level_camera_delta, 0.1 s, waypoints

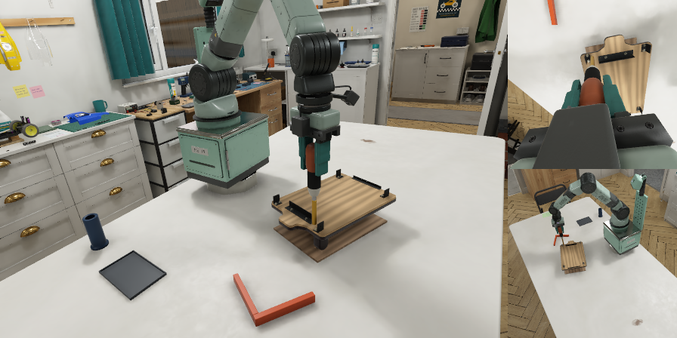R 106 272 598, 0 100 0, -55 0 83, 34. Camera 517, -3 41 91, 100 8 0

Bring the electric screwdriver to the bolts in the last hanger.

R501499488500501500490
